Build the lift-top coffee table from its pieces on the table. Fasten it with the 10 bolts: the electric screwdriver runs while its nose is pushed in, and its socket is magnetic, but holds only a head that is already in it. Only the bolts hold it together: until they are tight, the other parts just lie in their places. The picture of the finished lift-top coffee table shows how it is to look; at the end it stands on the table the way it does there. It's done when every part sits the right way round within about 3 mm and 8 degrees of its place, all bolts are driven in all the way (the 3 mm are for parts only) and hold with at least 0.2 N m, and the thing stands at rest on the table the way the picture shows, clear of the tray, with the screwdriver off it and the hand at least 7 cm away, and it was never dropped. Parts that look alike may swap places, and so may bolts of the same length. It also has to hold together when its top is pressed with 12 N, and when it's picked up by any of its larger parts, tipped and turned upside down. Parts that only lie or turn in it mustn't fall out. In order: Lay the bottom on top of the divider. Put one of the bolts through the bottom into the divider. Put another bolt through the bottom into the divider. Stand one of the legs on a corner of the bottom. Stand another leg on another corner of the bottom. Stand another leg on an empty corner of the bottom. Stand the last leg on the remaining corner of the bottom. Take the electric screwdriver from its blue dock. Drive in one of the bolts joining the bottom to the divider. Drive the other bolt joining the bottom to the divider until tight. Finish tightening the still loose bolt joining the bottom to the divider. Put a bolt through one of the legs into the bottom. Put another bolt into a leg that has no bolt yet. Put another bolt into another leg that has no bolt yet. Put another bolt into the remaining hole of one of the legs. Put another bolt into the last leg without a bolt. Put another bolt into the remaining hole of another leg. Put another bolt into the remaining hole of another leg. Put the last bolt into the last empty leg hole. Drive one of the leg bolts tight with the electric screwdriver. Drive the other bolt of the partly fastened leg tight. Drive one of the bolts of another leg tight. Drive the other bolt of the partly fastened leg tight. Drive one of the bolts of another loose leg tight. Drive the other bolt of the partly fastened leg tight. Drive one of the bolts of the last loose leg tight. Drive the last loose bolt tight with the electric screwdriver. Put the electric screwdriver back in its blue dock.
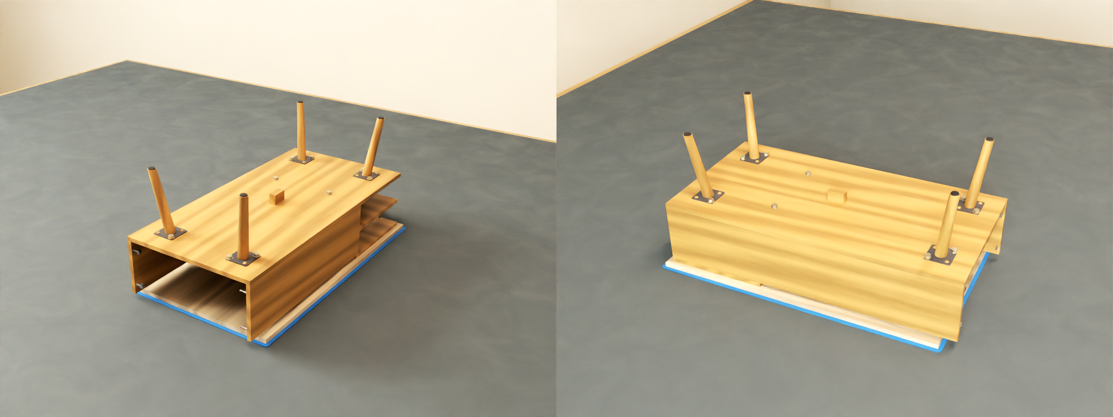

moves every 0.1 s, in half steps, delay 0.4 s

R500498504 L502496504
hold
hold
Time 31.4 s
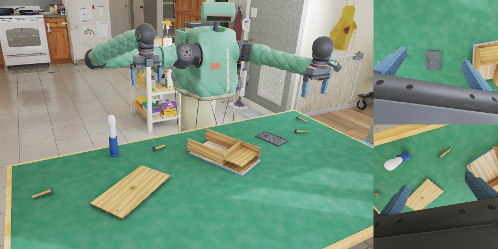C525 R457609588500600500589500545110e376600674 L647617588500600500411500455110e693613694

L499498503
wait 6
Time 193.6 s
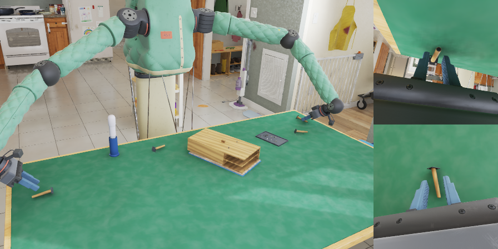C525 R363682491562574526538500408030e340601597 L684691690451564560422500437026e658579744

hold
L499498503
hold
hold
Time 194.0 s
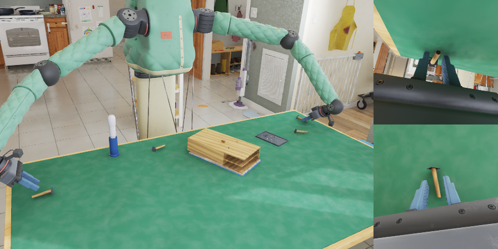C525 R363682491562574526538500408030e340601597 L684692690452564560422500437026e658579744

hold
hold
hold
hold
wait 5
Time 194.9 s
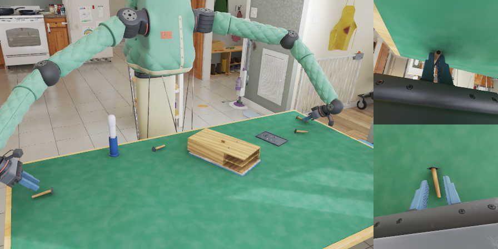C525 R363682491562574526538500408030e340601597 L684692690452564560422500437008e658579744

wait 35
L501492502
L498484501
L495474498496502502500
L490466498495502503500
L479462493489502505500
L469458486483504506500
L454460478473508509500e505476529
L439462470465510510500
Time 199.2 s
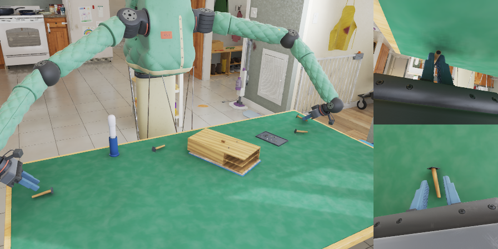C525 R363682491562574526538500408030e340601597 L683689689452565559422500437008e658578746

R500496504 L426464462461512512500
L417462456457512512500
L410468452456514510500e500488533
Re523504487 L405470450453514509500
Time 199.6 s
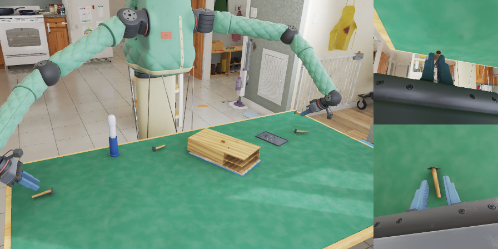C525 R363682491562574526538500408030e340601598 L675680685452571551419486443008e660571757

L404472448455514508500
L402472447455516508500
L401482450456516506500
L397480447455516504500
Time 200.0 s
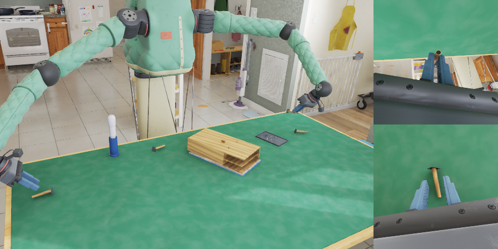C525 R363682491562574526538500408030e339601598 L660674676451580535416467456008e659568765

L398480449457514503500
L401478450459514502500
L403480451460516499500e502506486
L405482450462516498500
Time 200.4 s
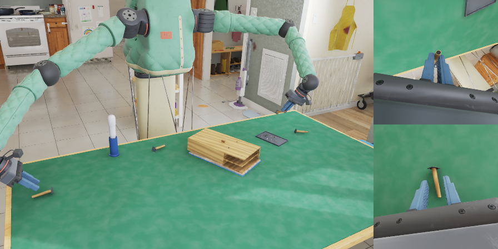C525 R363682491562574526538500408030e340601597 L637668664450586512414452482008e659567773

L404482448462514498500
L403480451461514497500
L401482452460514495500e501510464
Re523502487 L403484451460514495500
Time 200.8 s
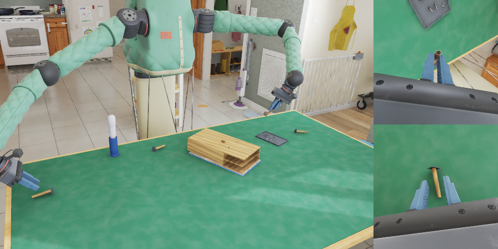C525 R363682491562574526538500408030e340601598 L616664652451587492413451507008e659568773

L400486448460514495500e503516445
L401488450461512492500
L399482447460512490500
L397490447462514490500
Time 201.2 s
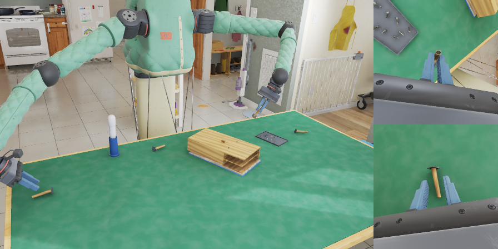C525 R363682491562574526538500408030e340601597 L598661643452584476413458526008e659569770

L400492448462512490500
L397496447461512488500
L402496454462510490500
L403498456464510489500e476582432
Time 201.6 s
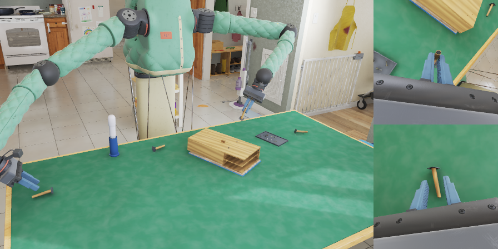C525 R363682491562574526538500408030e340600597 L576658631453577457415473545008e659573760

L412500460470506488500
L414504464475504490500
L430510469482502495500
L444512471489502496500
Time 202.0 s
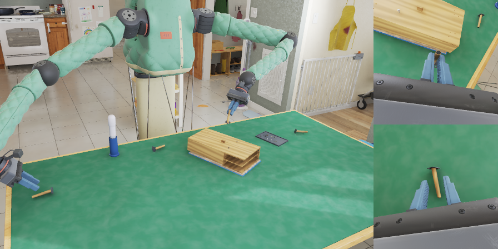C525 R363682491562574526538500408030e340600598 L555657620455567442418494557008e657584746

L457514481
L471514490
L485514496
L495508498
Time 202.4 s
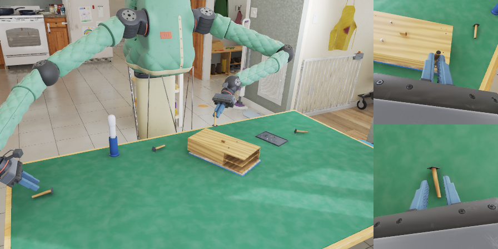C525 R363682491562574526538500408030e340600598 L538657611456559432421510560008e651601735

hold
hold
hold
hold
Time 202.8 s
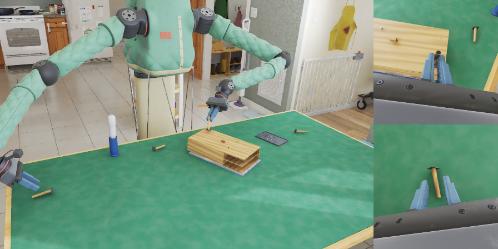C525 R363682491562574526538500408030e339600598 L531661608457558431421512560008e647609730

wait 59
L499498503
L497500504498498501500
L497502504e495506489
L497504504497498499500
L496502502499498498500
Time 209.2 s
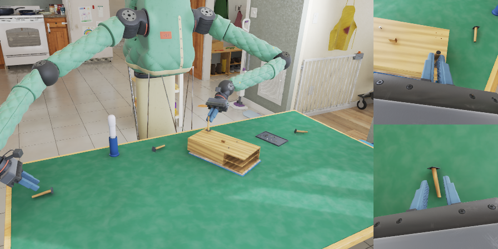C525 R363682491562574526538500408030e339600598 L531661607457558431421512560008e647609729

L497504504500498500500
L499502503
L501502502
L499502503
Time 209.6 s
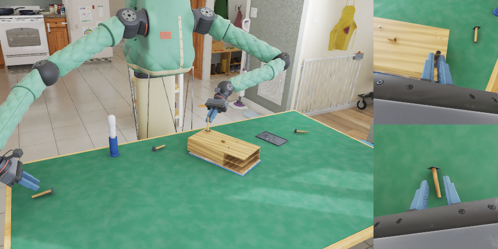C525 R363682491562574526538500408030e339600598 L530663608458558430420513559008e646611729

hold
hold
hold
hold
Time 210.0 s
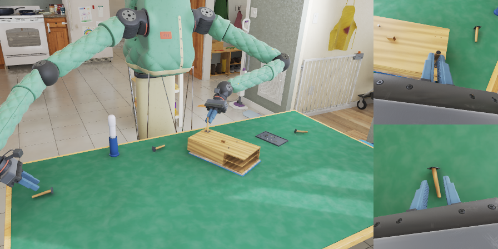C525 R363682491562574526538500408030e339600598 L530663608458558430420513558008e646612729

hold
hold
hold
hold
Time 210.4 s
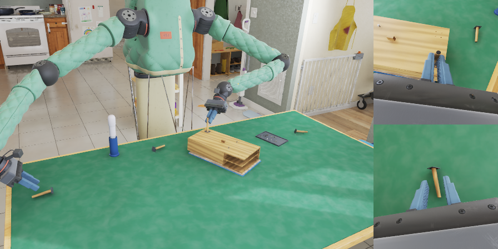C525 R363682491562574526538500408030e339600598 L530663608458558430420513558008e646612729

hold
hold
hold
hold
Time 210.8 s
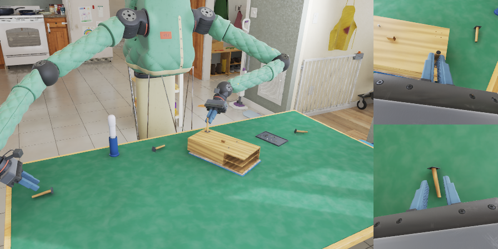C525 R363682491562574526538500408030e339600598 L530663608458558430420513558008e646612729

hold
hold
hold
hold
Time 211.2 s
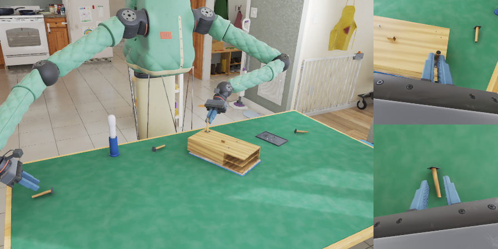C525 R363682491562574526538500408030e339600598 L530663608458558430420513558008e646612729

hold
hold
hold
hold
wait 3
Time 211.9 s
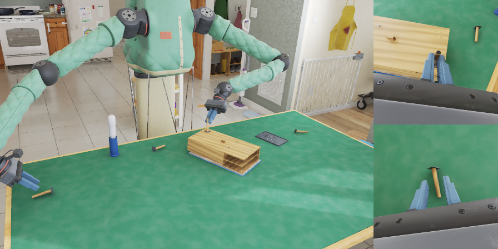C525 R363682491562574526538500408030e339600598 L530663608458558430420513558008e646612729

hold
hold
hold
hold
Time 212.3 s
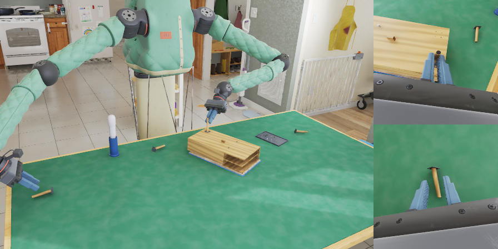C525 R363682491562574526538500408030e339600598 L530663608458558430420513558008e646612729

hold
hold
hold
hold
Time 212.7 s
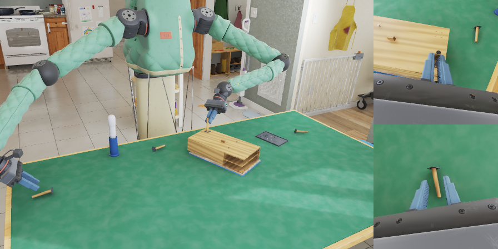C525 R363682491562574526538500408030e339600598 L530663608458558430420513558008e646612729

hold
hold
hold
hold
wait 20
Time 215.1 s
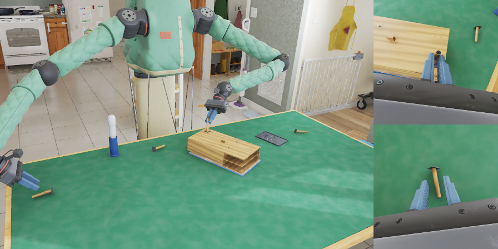C525 R363682491562574526538500408030e339600598 L530663608458558430420513558008e646612729

hold
hold
hold
hold
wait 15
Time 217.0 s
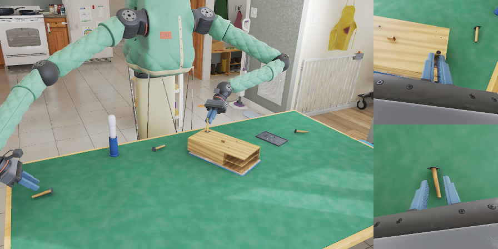C525 R363682491562574526538500408030e339600598 L530663608458558430420513558008e646612729

hold
hold
hold
hold
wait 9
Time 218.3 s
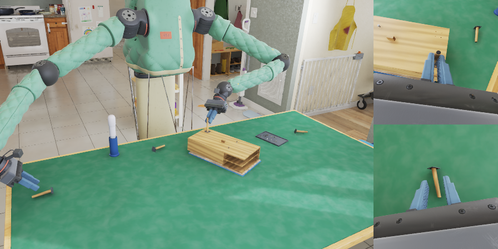C525 R363682491562574526538500408030e339600598 L530663608458558430420513558008e646612729

hold
hold
hold
hold
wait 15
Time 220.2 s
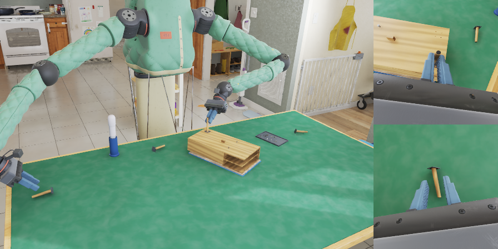C525 R363682491562574526538500408030e339600598 L529663608458558430420513558008e646612729

hold
hold
hold
hold
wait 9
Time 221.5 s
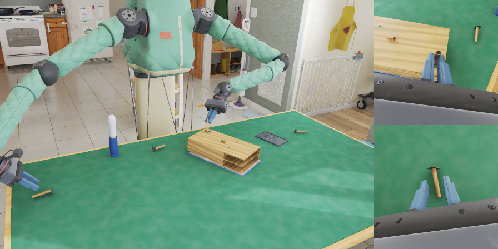C525 R363682491562574526538500408030e339600598 L529663608458558430420513558008e646612729

hold
hold
hold
hold
hold
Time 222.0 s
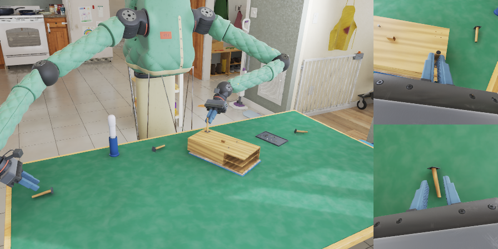C525 R363682491562574526538500408030e339600598 L529663608458558430420513558008e646612729

hold
hold
hold
hold
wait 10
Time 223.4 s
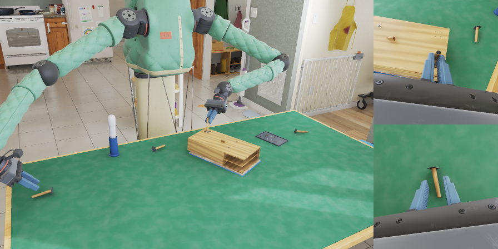C525 R363682491562574526538500408030e339600598 L529663608458558430420513558008e646612729

hold
hold
hold
hold
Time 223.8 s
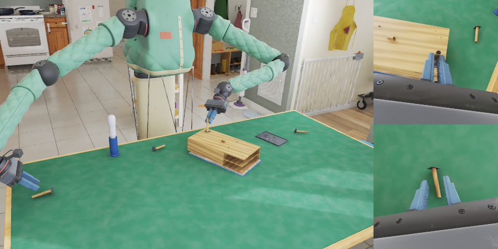C525 R363682491562574526538500408030e339600598 L529663608458558430420513558008e646612729

hold
hold
hold
hold
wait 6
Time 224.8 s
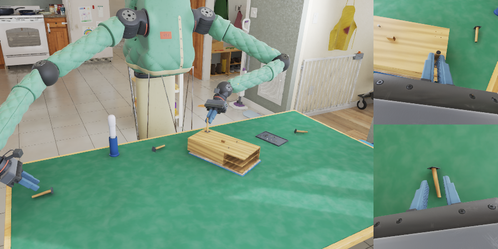C525 R363682491562574526538500408030e339600598 L529663608458558430420513558008e646612729

hold
hold
hold
hold
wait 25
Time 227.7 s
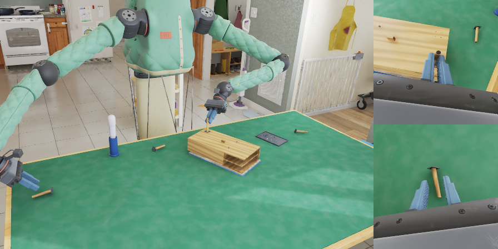C525 R363682491562574526538500408030e339600598 L529663608458558430420513558008e646612729

hold
hold
hold
hold
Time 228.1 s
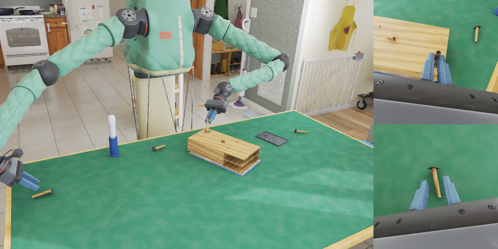C525 R363682491562574526538500408030e339600598 L529663608458558430420513558008e646612730

hold
hold
hold
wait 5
L501500502500500500520
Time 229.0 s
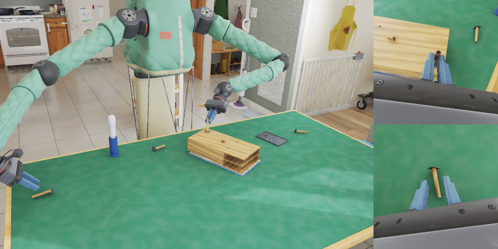C525 R363682491562574526538500408030e339600598 L529663608458558430420513558008e646612729

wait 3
L500496504
R500500504 L504492509
R500508504498500501503 L510486515
R501518506 L515478522
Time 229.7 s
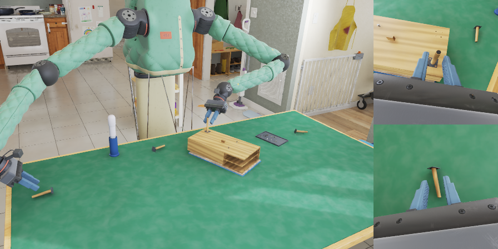C525 R363682491562574526538500408030e339600598 L530664607458558430420513558028e645612729

R500524509500500500496 L520474528501498502500
R502530508 L528470531505496506500
R502528508 L535472527512492512500
R501522506 L552474526520488524500
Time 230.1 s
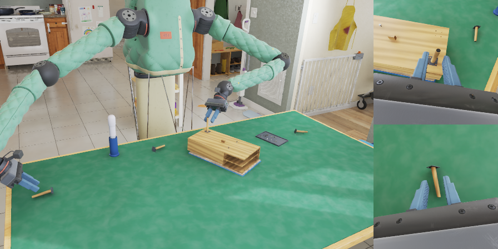C525 R363684491562574526538500408030e340601598 L531662609458558430420513558028e646611731

R500512504 L567480528528482531500e527434538
R502504504 L583486529535478536500
R500500504 L594490530540474541500
L598498533540474541500
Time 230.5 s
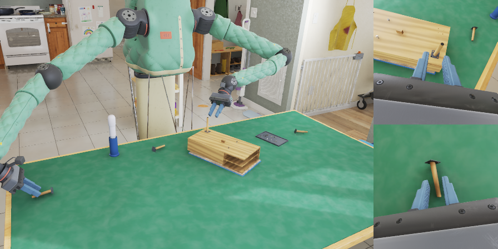C525 R363690492562574526538500408026e343604596 L537656615457559432417504555028e650605738

L600502532541474538500
L601506529541474536500
L606508527543472535500
L607512529545472534500
